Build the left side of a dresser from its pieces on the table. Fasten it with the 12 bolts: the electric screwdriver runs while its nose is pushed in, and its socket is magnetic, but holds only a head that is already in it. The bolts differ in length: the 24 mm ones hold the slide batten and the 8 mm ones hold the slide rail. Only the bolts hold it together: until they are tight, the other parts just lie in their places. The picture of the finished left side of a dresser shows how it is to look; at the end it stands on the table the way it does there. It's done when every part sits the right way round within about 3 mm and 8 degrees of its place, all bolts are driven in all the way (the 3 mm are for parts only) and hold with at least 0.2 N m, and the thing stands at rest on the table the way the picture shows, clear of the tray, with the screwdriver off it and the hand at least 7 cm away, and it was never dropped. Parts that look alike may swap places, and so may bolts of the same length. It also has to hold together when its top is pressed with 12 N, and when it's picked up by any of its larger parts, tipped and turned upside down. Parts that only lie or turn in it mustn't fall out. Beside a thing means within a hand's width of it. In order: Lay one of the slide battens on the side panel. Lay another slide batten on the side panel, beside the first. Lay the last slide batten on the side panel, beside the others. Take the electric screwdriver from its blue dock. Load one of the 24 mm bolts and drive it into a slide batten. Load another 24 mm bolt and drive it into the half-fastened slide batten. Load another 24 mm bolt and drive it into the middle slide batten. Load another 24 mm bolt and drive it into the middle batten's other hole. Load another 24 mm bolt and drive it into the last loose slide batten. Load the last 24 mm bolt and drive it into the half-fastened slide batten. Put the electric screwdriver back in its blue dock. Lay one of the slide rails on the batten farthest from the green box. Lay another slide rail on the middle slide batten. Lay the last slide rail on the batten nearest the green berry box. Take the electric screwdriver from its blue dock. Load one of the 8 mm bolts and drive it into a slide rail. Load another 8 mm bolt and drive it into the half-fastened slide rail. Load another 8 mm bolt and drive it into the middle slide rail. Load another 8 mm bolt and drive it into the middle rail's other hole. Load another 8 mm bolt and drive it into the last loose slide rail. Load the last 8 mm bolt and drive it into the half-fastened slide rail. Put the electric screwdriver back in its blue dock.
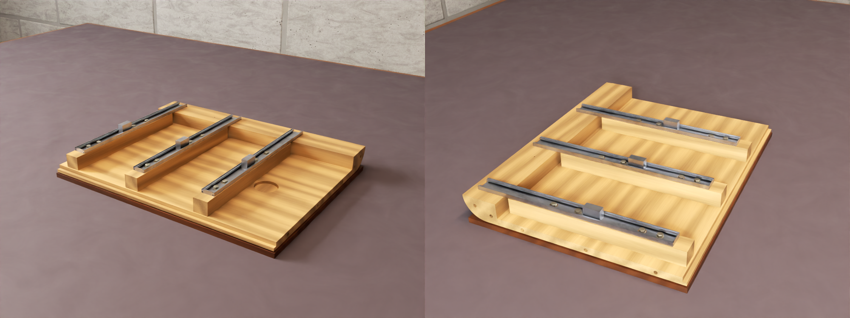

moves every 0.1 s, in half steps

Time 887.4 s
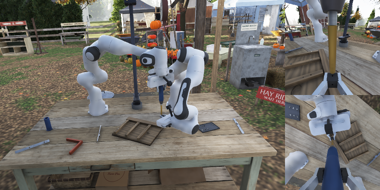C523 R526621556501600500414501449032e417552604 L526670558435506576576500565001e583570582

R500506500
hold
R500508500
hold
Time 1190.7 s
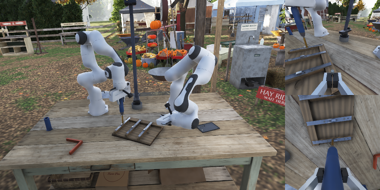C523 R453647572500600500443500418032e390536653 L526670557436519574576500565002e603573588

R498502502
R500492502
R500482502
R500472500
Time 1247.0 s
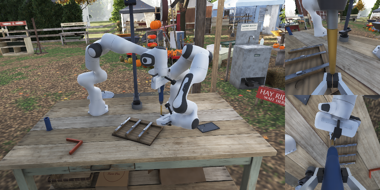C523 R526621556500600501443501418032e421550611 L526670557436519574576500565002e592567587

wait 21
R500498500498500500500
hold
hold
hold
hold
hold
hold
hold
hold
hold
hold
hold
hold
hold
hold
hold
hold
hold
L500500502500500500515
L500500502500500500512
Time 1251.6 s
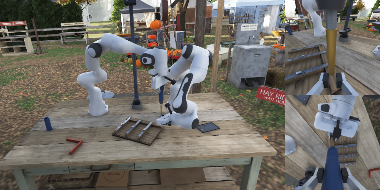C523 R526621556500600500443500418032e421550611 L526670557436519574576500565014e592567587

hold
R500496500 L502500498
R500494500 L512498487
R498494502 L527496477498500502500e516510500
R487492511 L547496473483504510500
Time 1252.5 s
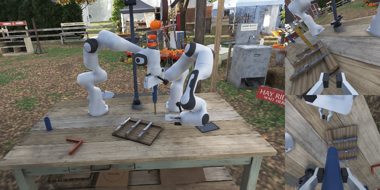C523 R512622560501600501438501422032e413544619 L542670552438534571578538550013e598565591

R399524503502526500500 L549510508445522526500
R399526501500528502500 L547512511447524526500
R400526499500530502500 L545512511447526524500
R401526499500528502500 L541510509449530522500e508474535
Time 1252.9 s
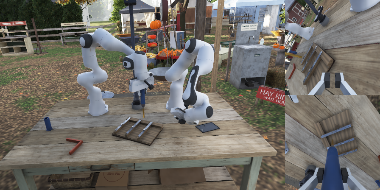C523 R491628560501600500422501437032e404538631 L552673554443550565574566514009e600559599

R403526499500526502500 L541510509449532520500
R418534499502522502500 L539510508449532520500
R438540499502516500500 L539510508451534521500
R464540500500508500500 L537510510452538519500
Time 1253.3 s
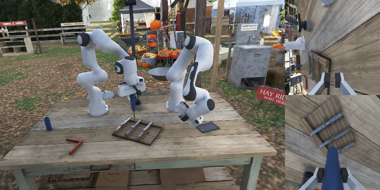C523 R475636560501600501414502449032e399536638 L561675556450564558560574469009e600554606

R486532500 L537510510454540517500
R498518500500500502500 L537510508454540515500
L537510508456542515500
R500498500 L537508508456544513500
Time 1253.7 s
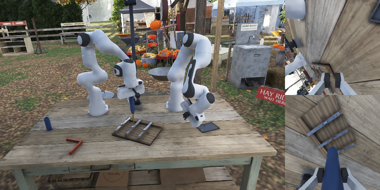C523 R474639560501600501414501449032e399536637 L569677558458577548535563430009e598549613

L537510508458546511500e494482532
L537510510461548510500
L537510510463550510500
L537510508463550508500
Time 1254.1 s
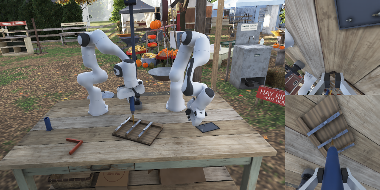C523 R474639560501600501414501449032e399536637 L577680560467587537500540408009e597546619

L539510508463552506500
L539508508466554502500
L539508508468554500500
L539510508470554501500
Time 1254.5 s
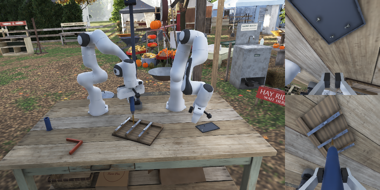C523 R474639560501600501414501449032e399536637 L584681561477593527466518408009e594543624

L541510511470556499500
L545512511472556497500
L547514511475558493500
L551516512475558491500
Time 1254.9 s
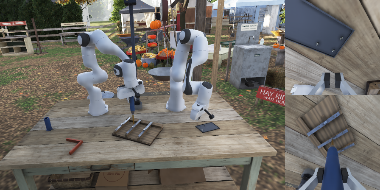C523 R474639560501600501414501449032e399536637 L595684564489599513426500433009e594542627

L553518512477556491500
L553522512479552490500
L547528513483548490500
L531532510489532493500
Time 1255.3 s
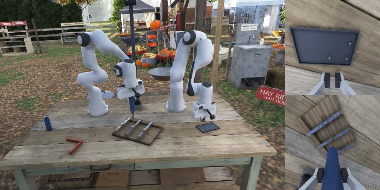C523 R474639560501600501414501449032e399536637 L605689566498600501406499466009e599544627

L515530506494514495500
L504520502
hold
hold
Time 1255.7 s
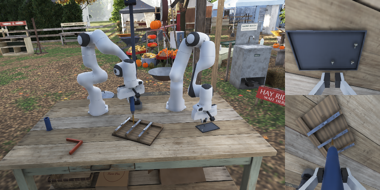C523 R474639560501600501414501449032e399536637 L606693567500600500405499469009e604547625

hold
hold
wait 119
R500502502 L500506498
R500508504 L500516498
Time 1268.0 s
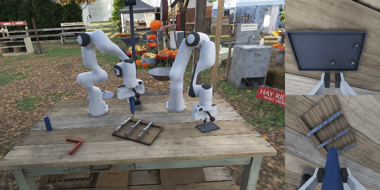C523 R474640560501600501414501449032e399536637 L606694566500600500405500468009e604547624

R500510504 L500522498
R500510500 L500522500
R500510500 L500518500
R500510500 L500514500
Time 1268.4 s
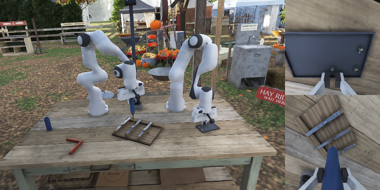C523 R474643560501600501414501449032e400536636 L606698566500600500405500468009e608551621

R500508500 L502508500
R500506500 L500506500
hold
R500500500 L500502500
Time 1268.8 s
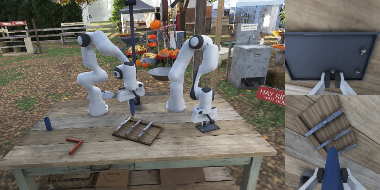C523 R474644560501600501414501449032e400537635 L606699566500600500405499468009e609552620

R500500500
R500502500 L498500502
R498504500 L498500502
R498504500
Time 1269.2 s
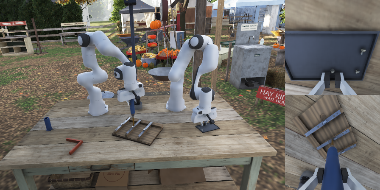C523 R474645560501600501414501449032e400537634 L606699566500600500405499468009e609552620

R500504500
R500502502
R500502502
hold
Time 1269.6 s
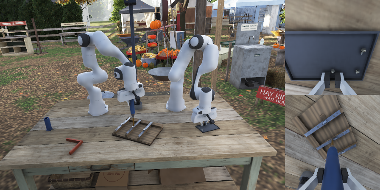C523 R474645560501600500414501449032e400537634 L606699566500600500405499468009e609552620

hold
hold
hold
hold
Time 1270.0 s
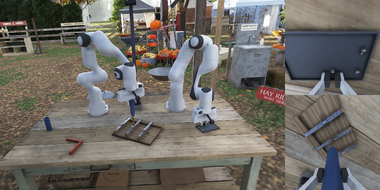C523 R474645560501600500414501449032e400537634 L606699566500600500405499468009e609552620

hold
hold
hold
hold
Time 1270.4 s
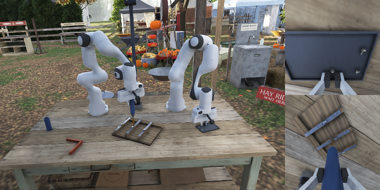C523 R474645560501600500414501449032e400537634 L606699566500600500405499468009e609552620

hold
hold
hold
hold
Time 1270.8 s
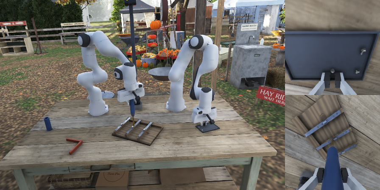C523 R474645560501600500414501449032e400537634 L606699566500600500405499468009e609552620

hold
hold
hold
hold
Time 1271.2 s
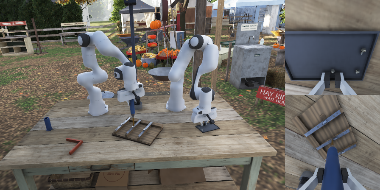C523 R474645560501600500414501449032e400537634 L606699566500600500405499468009e609552620

L500502500
hold
hold
hold
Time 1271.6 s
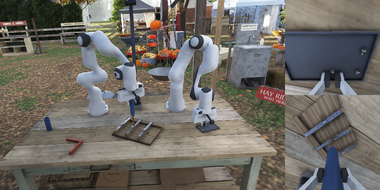C523 R474645560501600500414501449032e400537634 L606699566500600500405499468009e609552620

hold
hold
hold
hold
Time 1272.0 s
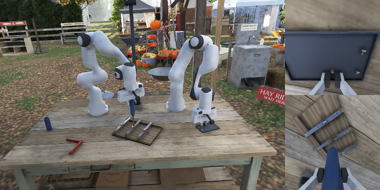C523 R474645560501600500414501449032e400537634 L606699566500600500405499468009e609552620

hold
hold
hold
hold
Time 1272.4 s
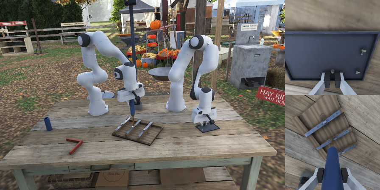C523 R474645560501600500414501449032e400537634 L606699566500600500405499468009e609552620

hold
hold
hold
hold
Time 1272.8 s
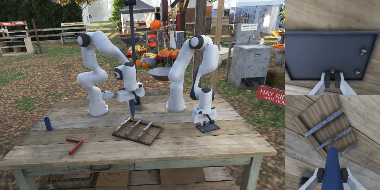C523 R474645560501600500414501449032e400537634 L606699566500600500405499468009e609552620

hold
hold
hold
hold
